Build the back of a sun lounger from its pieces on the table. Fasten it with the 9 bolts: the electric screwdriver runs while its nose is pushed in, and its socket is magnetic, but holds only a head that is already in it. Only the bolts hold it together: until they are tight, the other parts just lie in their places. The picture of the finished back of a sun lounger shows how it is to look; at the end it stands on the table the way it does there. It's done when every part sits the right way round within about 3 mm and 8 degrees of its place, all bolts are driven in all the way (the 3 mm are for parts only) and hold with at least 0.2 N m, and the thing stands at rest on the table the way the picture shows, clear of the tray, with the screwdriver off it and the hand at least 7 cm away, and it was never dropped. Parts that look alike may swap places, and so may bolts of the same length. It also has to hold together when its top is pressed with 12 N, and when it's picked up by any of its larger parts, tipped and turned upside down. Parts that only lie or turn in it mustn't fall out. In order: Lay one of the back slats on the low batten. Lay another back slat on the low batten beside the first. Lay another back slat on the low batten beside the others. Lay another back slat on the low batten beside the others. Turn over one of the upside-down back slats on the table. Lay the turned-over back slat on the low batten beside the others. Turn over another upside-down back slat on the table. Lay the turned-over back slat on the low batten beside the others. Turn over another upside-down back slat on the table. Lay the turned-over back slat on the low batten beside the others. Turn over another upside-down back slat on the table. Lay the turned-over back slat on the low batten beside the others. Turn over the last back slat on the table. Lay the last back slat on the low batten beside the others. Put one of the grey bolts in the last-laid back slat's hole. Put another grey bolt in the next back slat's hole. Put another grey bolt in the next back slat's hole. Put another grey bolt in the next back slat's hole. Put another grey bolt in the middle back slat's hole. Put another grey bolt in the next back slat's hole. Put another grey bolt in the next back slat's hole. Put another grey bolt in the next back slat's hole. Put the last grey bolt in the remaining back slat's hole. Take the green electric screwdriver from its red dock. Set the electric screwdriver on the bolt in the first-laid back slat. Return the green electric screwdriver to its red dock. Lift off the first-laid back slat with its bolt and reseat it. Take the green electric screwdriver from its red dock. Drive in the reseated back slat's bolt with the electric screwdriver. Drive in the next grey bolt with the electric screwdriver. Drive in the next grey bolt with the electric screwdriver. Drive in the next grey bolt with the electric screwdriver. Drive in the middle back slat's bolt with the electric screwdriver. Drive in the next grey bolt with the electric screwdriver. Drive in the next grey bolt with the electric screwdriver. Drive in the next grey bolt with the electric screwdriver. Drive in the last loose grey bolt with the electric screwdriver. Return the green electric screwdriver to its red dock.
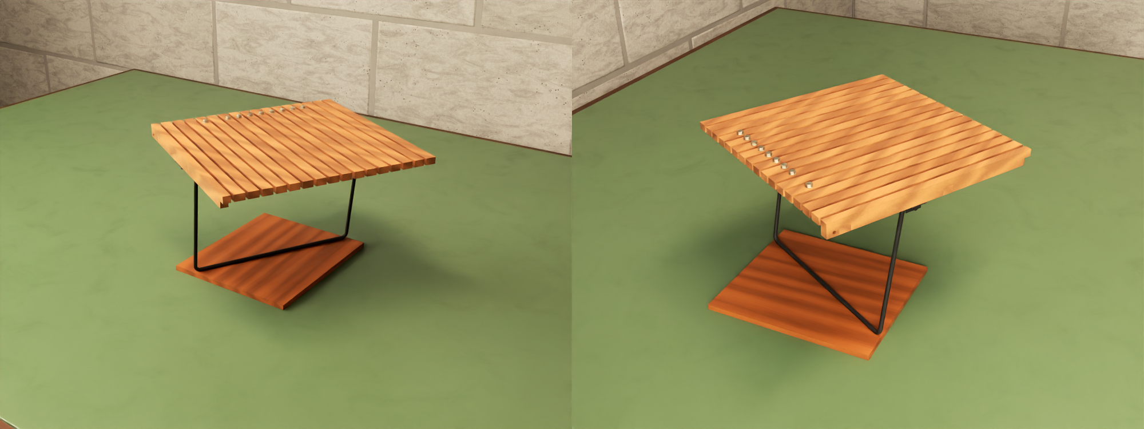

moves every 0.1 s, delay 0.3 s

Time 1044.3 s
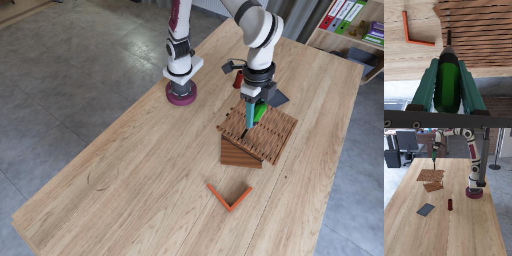C560 R546608318520596480571500570031

hold
hold
hold
hold
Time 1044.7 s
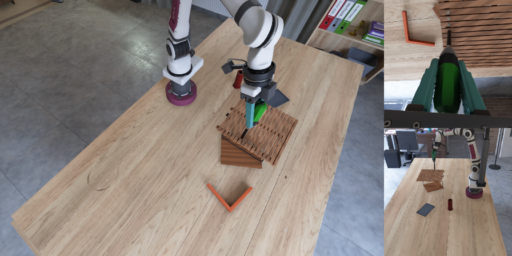C560 R546608318520596480571500570031

hold
hold
hold
hold
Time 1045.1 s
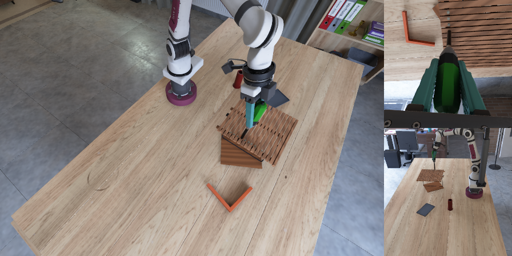C560 R546608318520596480571500570031

hold
hold
hold
hold
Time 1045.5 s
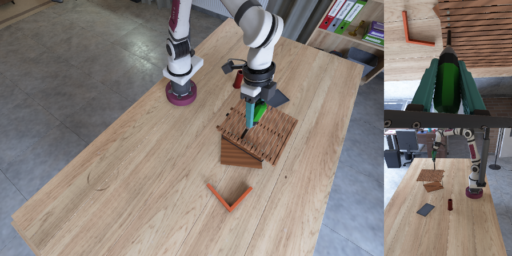C560 R546608318520596480571500570031

hold
hold
hold
hold
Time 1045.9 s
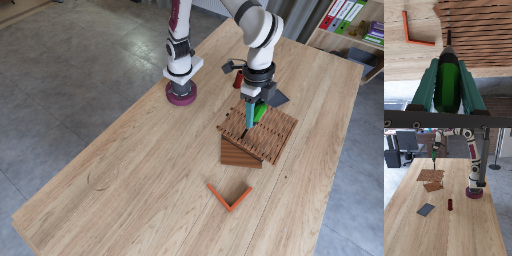C560 R546608318520596480571500570031

hold
hold
hold
hold
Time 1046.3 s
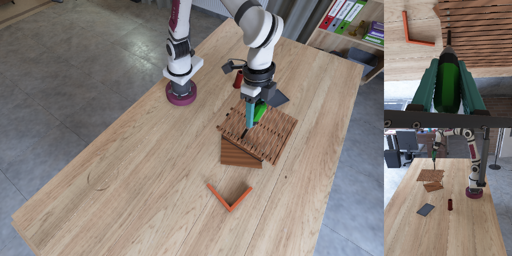C560 R546608318520596480571500570031

hold
hold
hold
hold
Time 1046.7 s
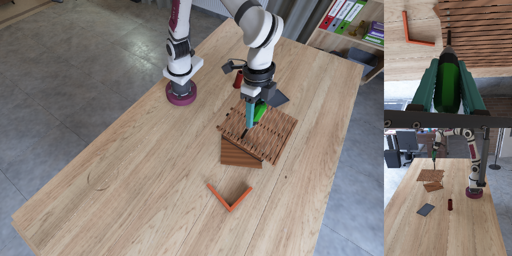C560 R546608318520596480571500570031

hold
hold
hold
hold
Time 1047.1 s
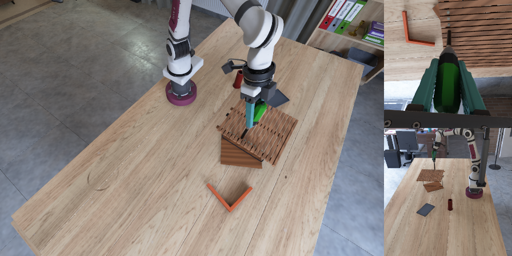C560 R546608318520596480571500570031

hold
hold
hold
hold
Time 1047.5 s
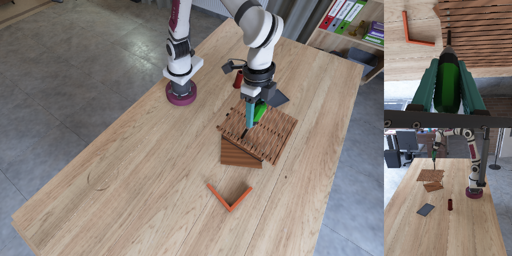C560 R546608318520596480571500570031

hold
hold
hold
hold
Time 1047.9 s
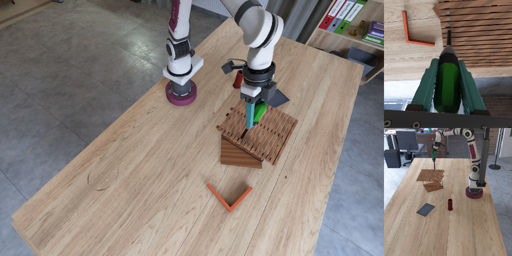C560 R546608318520596480571500570031

hold
hold
hold
hold
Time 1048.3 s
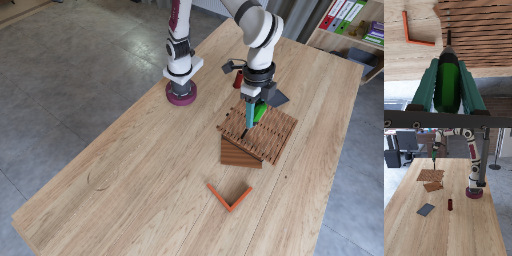C560 R546608318520596480571500570031

hold
hold
R500499501
hold
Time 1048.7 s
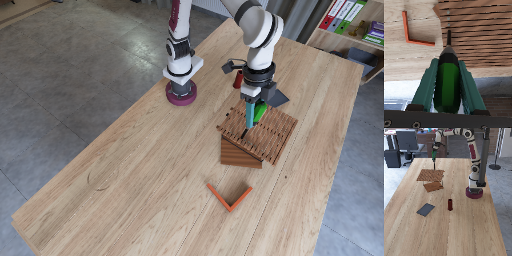C560 R546608318520596480571500570031

R499499501
hold
hold
hold
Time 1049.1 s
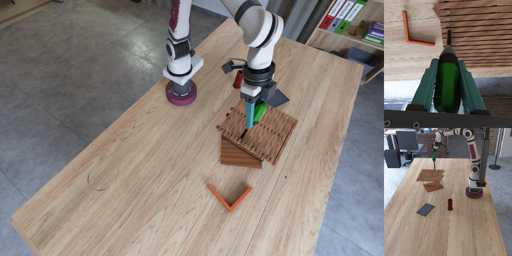C560 R546608318520596480571500570031

hold
hold
hold
hold
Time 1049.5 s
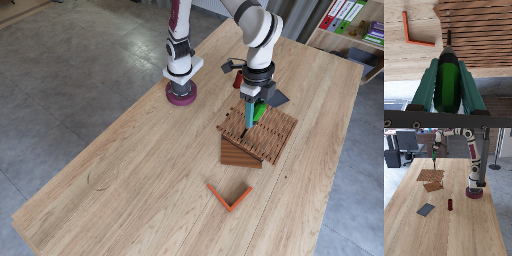C560 R546608318520596480571500570031

hold
hold
hold
hold
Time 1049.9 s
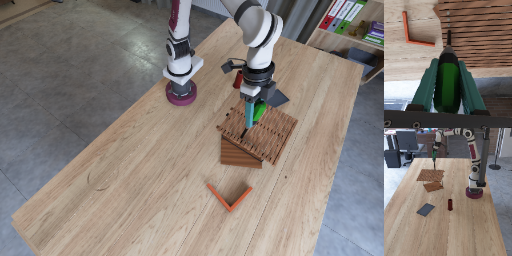C560 R546608318520596480571500570031

hold
hold
hold
hold
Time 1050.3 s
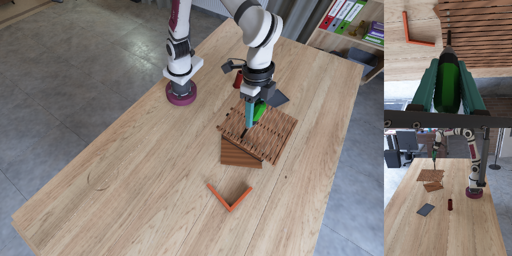C560 R546608318520596480571500570031

R499499500
hold
hold
hold
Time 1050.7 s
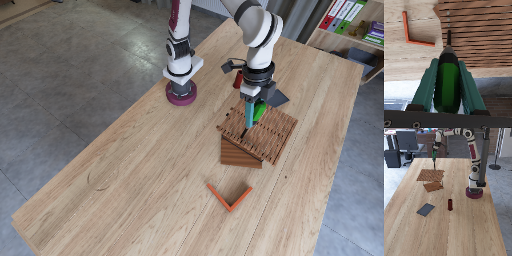C560 R546608318520596480571500570031

hold
hold
hold
hold
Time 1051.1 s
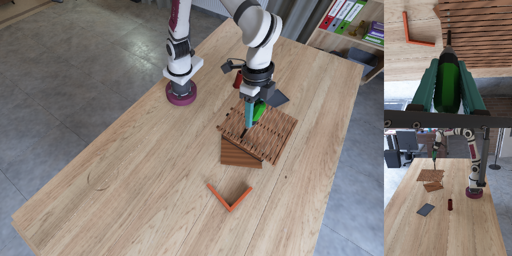C560 R546608318520596480571500570031

hold
hold
hold
hold
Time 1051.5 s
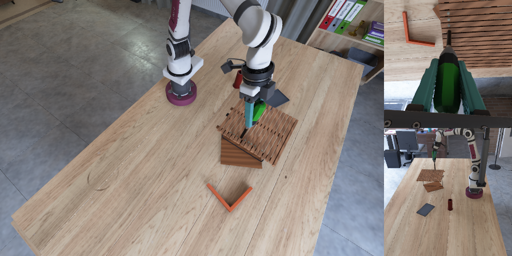C560 R546608318520596480571500570031

hold
hold
hold
hold
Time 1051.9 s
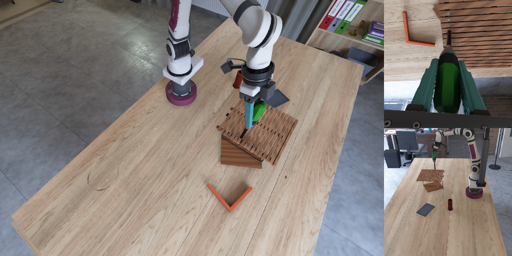C560 R546608318520596480571500570031

R500500499
hold
hold
hold
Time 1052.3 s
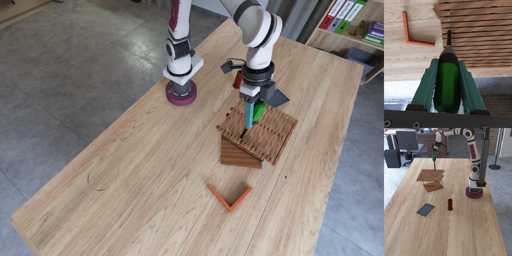C560 R546608318520596480571500570031

hold
hold
hold
hold
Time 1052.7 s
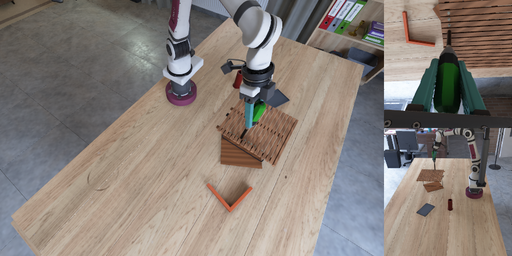C560 R546608318520596480571500570031

hold
hold
hold
hold
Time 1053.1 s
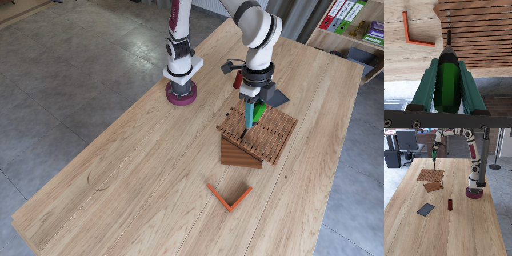C560 R546608318520596480571500570031

hold
hold
hold
hold
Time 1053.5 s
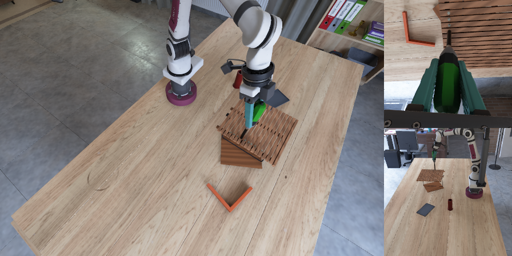C560 R546608318520596480571500570031

hold
R500500500
R500501500
R500501500
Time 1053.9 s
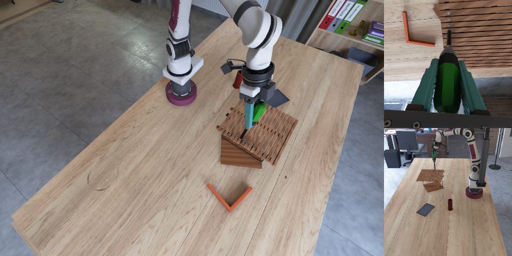C560 R546608318520596480571500570031

R500502500
R500503500
R500503500
R500503500
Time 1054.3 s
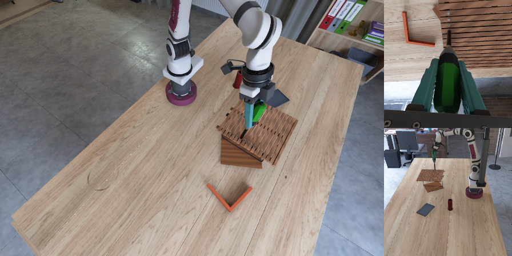C560 R546609318520596480571499570031

hold
R500503499
hold
hold
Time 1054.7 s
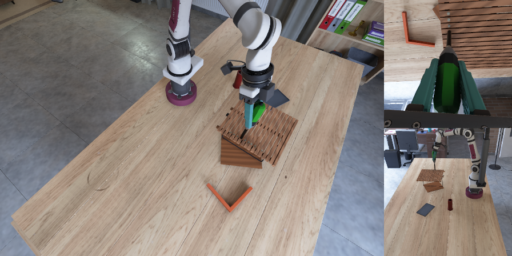C560 R546609318520596480571500570031

R500502500499500500500
hold
hold
hold
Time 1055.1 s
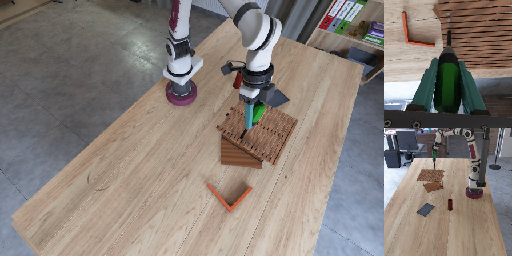C560 R546609318520596481571499570031

hold
hold
hold
hold
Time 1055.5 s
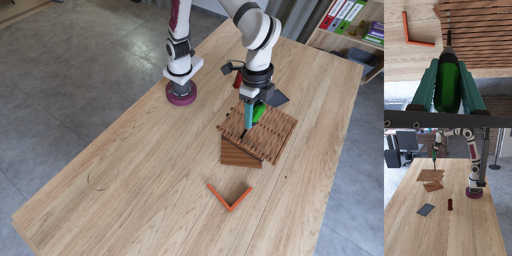C560 R546609318520596480571500570031

hold
hold
hold
hold
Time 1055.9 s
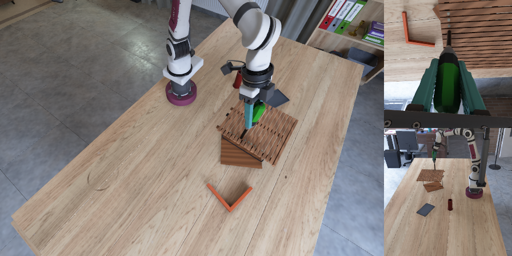C560 R546609318520596480571500570031

hold
R500500500
R501496500
R501496500
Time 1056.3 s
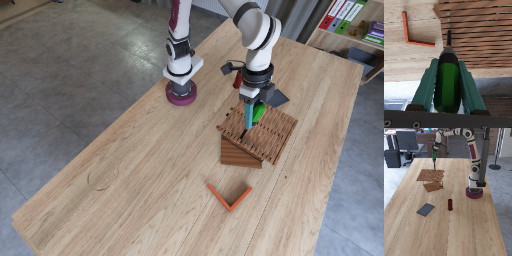C560 R546609318520596480571500570031

hold
hold
R499497501
hold
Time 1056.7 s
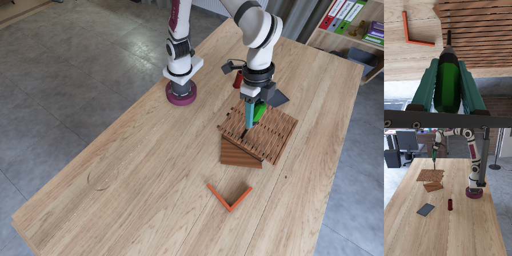C560 R546608318520596480571500570031

R500498500
hold
hold
hold
